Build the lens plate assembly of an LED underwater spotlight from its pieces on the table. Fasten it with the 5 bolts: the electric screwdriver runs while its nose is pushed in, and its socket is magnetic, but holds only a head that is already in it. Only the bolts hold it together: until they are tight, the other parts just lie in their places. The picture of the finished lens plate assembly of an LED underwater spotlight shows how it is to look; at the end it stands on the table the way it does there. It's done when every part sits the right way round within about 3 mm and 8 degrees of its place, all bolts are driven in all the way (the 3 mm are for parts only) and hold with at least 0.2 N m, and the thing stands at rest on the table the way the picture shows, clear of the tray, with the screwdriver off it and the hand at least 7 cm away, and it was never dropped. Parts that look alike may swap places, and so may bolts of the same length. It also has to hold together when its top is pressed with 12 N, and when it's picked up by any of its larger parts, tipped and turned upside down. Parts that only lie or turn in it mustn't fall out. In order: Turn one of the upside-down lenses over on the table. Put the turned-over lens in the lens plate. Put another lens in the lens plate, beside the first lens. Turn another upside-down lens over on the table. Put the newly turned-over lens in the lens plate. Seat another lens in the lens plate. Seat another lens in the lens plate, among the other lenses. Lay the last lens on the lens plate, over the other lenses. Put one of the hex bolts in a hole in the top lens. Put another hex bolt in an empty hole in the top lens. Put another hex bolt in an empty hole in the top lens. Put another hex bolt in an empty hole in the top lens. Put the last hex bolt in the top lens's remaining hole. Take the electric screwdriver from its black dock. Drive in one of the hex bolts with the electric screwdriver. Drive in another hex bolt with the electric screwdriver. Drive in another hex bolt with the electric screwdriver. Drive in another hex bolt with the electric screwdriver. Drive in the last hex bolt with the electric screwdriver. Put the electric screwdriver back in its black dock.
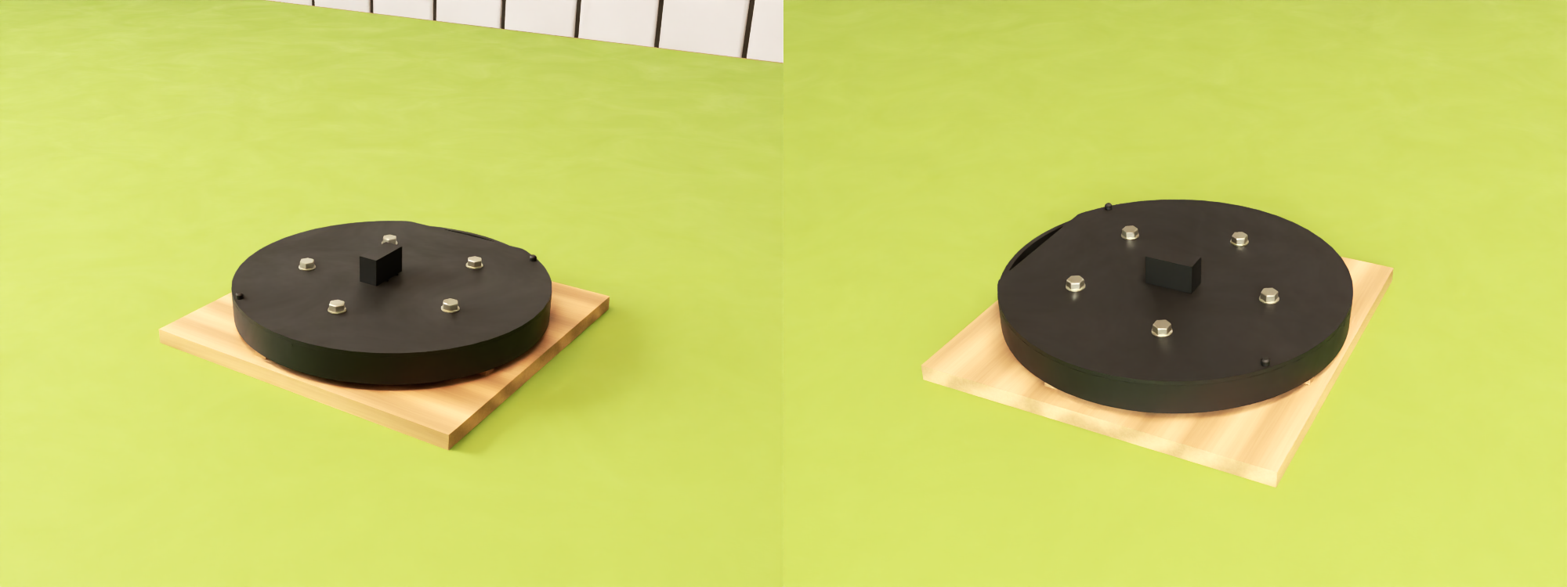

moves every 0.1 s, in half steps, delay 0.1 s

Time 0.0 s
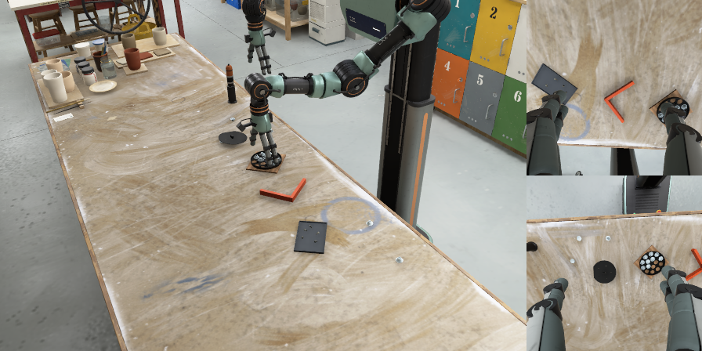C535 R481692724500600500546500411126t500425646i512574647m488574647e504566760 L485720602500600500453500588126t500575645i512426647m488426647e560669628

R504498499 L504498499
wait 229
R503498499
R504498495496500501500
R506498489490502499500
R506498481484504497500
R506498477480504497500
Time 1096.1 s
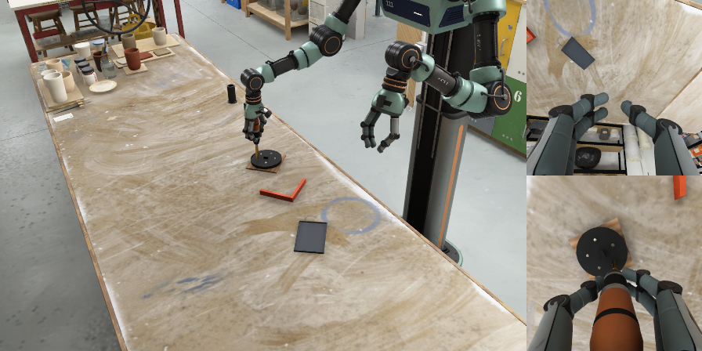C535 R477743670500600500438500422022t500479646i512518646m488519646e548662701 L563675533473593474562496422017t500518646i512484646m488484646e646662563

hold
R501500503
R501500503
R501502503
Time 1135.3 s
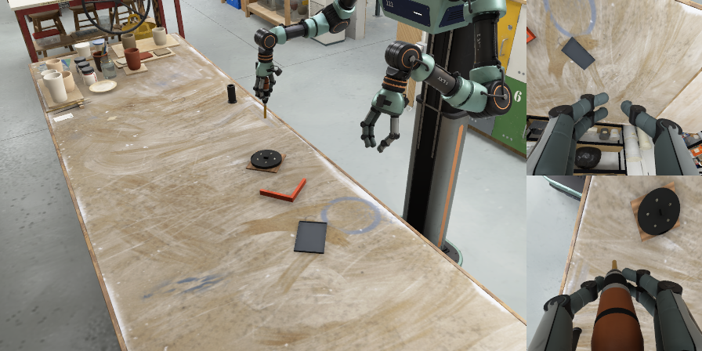C535 R486724724495600497438494422022t500480646i512518646m488519647e562658757 L563675533473593474562496422017t500518646i512484646m488484646e646662563

R480494599503500497500
R483494597503500497500
R484494585503500497500
R486496567503500497500
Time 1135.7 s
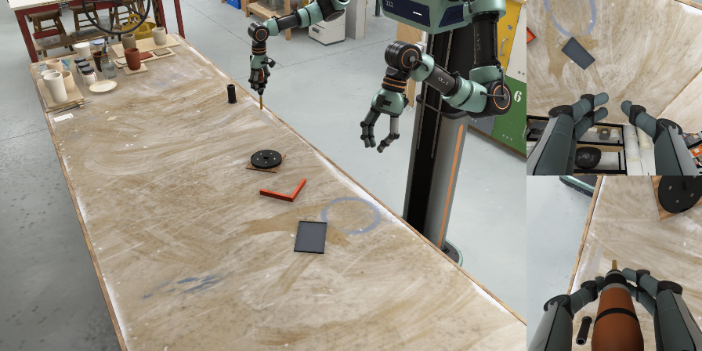C535 R481723744498600499438498422022t500480646i512518646m488519647e558649766 L563675533473593474562496422017t500518646i512484646m488484646e645662563

R490496543
R496496524
hold
R503494503
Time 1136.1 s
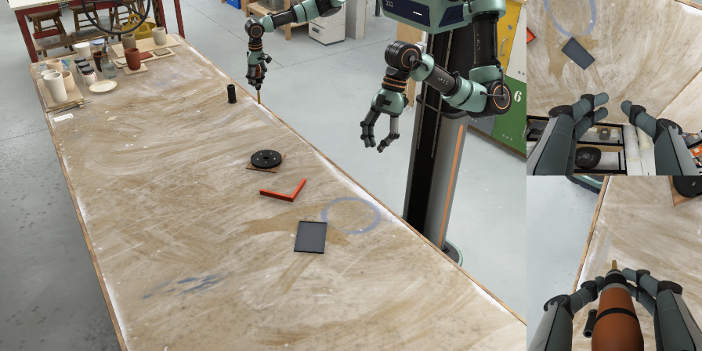C535 R479724754500600499438499422022t500480646i512518646m488519647e555646767 L563675533473593474562496422017t500518646i512484646m488484646e645662563

hold
hold
hold
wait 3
B500498500
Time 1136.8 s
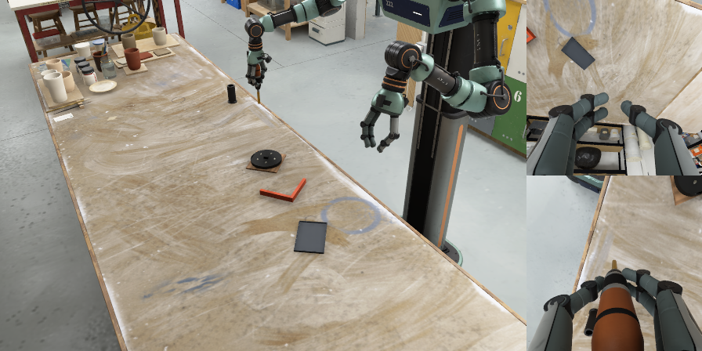C535 R479723755500600500438500422022t500480646i512518646m488519647e555646768 L563675533473593474562496422017t500518646i512484646m488484646e645662563

B500491500
B501480500
R501500504 B502468500
B503457500
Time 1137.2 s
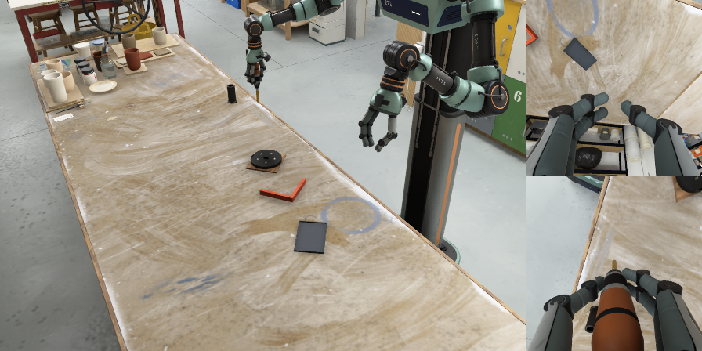C535 R477722758499600500438500422022t500480646i512518646m488519647e554646771 L561675536473593475562497422017t500518646i512484646m488484646e644662566

B503446500
R497500508498500499500 B504439500
R501498504 B504434500
B504433499
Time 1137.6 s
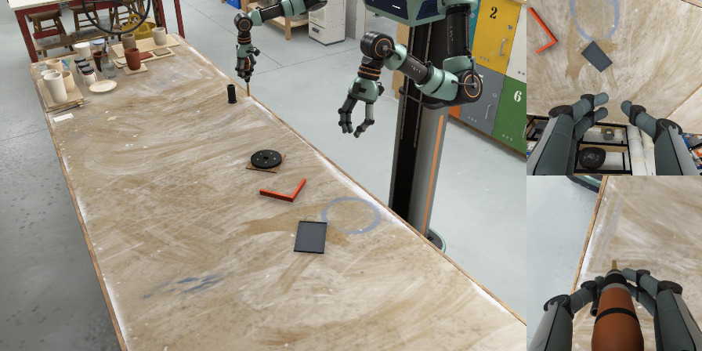C535 R464723779500600500438500422022t500480646i512518646m488519647e543646789 L548675557473593474562496422017t500518646i512484646m488484646e633662585

B503431499
B504433500
B504438500
B503444500
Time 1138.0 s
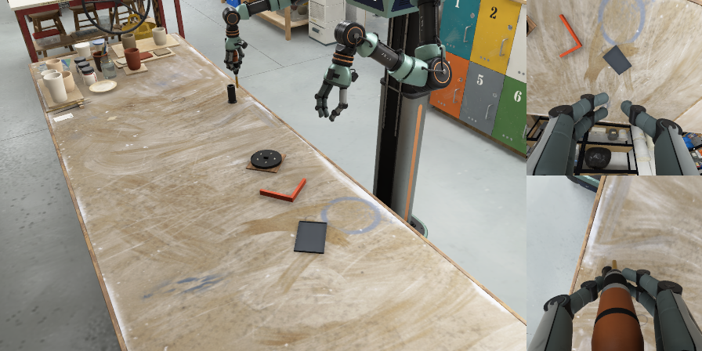C535 R451724803500600499438499422022t500480646i512518646m488519647e529646813 L534675582473593474562496422017t500518646i512484646m488484646e619662609

B502451500
B502461500
B502473499
B501485500
